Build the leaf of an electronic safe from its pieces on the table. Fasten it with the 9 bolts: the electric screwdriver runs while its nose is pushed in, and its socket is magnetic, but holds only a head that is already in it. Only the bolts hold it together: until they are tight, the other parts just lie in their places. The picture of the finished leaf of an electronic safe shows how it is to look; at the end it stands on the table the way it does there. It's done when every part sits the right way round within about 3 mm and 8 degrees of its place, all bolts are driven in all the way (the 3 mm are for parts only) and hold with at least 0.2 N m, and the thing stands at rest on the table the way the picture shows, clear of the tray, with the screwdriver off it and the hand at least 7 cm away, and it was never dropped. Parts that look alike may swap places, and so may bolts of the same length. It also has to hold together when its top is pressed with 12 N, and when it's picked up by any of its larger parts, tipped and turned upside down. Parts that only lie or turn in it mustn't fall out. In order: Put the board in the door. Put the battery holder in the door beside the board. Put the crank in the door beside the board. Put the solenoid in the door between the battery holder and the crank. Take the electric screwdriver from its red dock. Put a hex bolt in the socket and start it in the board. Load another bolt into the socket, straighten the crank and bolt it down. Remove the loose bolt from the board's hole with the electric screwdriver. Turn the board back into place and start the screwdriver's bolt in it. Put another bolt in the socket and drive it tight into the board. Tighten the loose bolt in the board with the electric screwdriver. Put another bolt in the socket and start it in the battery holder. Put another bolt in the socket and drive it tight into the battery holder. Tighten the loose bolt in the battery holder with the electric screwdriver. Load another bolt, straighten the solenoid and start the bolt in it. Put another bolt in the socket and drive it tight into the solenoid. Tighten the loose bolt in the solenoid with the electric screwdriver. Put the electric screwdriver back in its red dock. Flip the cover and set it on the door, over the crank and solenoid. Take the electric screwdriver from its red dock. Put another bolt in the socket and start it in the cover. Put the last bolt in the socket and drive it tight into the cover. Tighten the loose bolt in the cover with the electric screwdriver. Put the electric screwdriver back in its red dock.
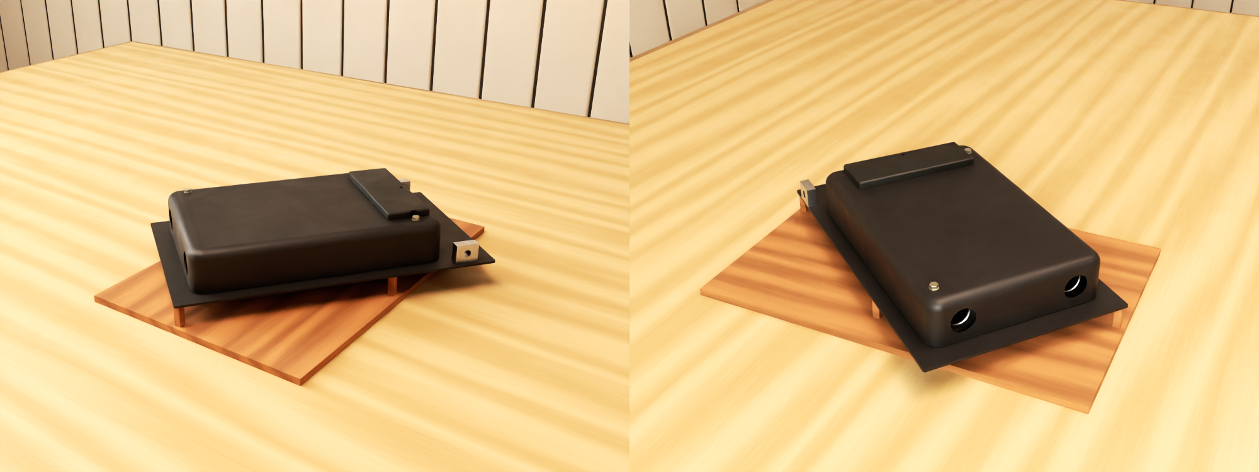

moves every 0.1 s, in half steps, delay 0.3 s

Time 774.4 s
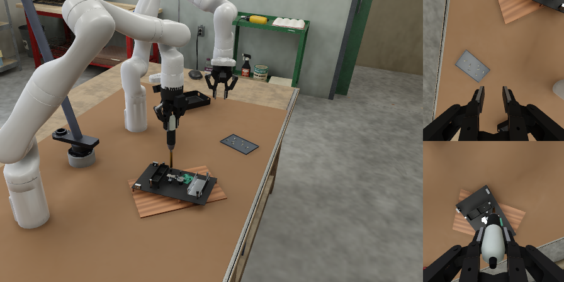C531 R474655526498600501569501572031e434554462 L517650587500600501400500498033e450537611

R500500500500438502500
R498500500500438502500
R498500502500438500500e534532484
R498500500500438500500
R500500500500438500500e530530486
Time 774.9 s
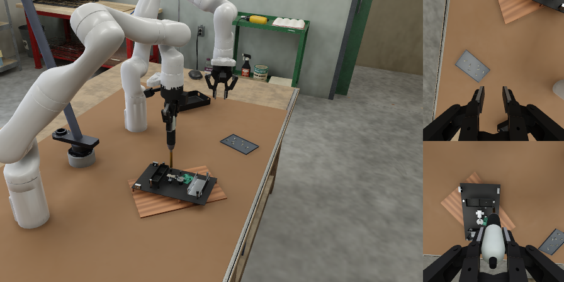C531 R474655526498600499518501598031e439558458 L517650587500600501400500498033e450537611

R500500500500438500500e530532488
R498498502500436500500e545548484
R500498500500438500500e551560481
R500500500500450500500
R500500502500466500500
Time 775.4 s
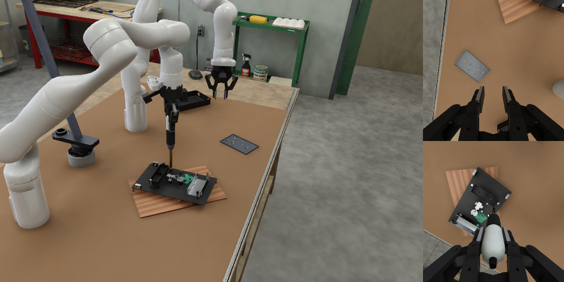C531 R473655526499600498462502592031e447566454 L517650587500600501400500498033e450537611

R500500500500484500500
hold
R500500500500500500500
hold
hold
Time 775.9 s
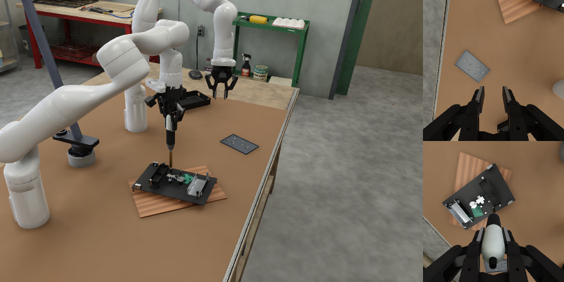C531 R473655526500600498434501575031e454574452 L517650587500600501400500498033e450537611

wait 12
R500498500
R500496500
R500494500
R500490500
R500488500
R500488500
R500488500
R500488502
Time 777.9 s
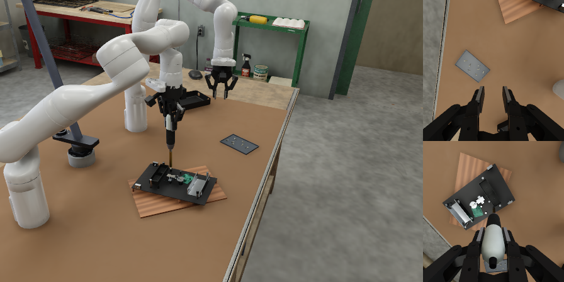C531 R473654526500600498434501575031e454574452 L517650587500600501400500498033e450537611

R500490502
R500492500
hold
hold
hold
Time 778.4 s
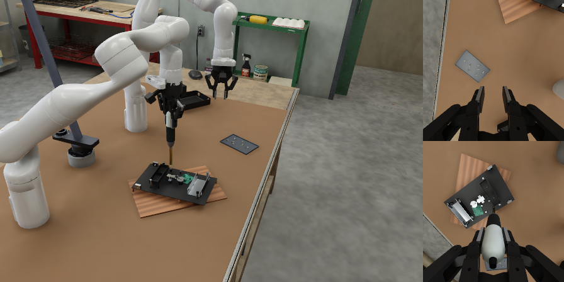C531 R473651526500600498434501575031e453573452 L517650587500600501400500498033e450537611

hold
hold
hold
hold
hold
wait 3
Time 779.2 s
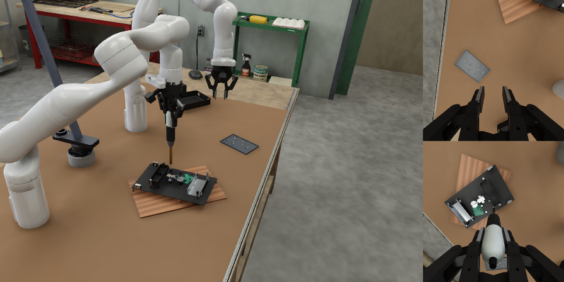C531 R473651526500600498434501575031e453573452 L517650587500600501400500498033e450537611

hold
hold
hold
hold
hold
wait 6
